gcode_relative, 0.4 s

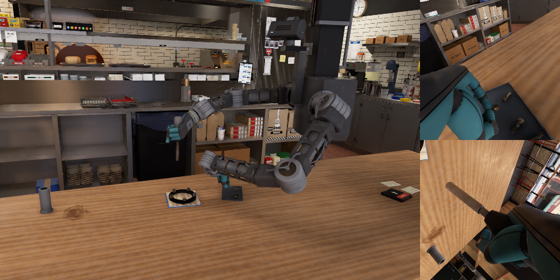R 703 155 295, 97 2 -25, -11 93 -35, 0, tips 37 64 102, 20 36 71, 5 37 70, -9 34 66. L 407 85 31, -36 -4 -93, 15 98 -10, 0, tips 18 -40 105, 19 -54 107, 6 -45 63, -11 -43 56. Base. Camera 564 1396 623, -5 -96 -27, -100 4 3

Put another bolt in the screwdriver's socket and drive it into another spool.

T2 G91 G1 X15.5 Y1.5 Z16.8 A-3.6 B12.9 C7.1 S0.0
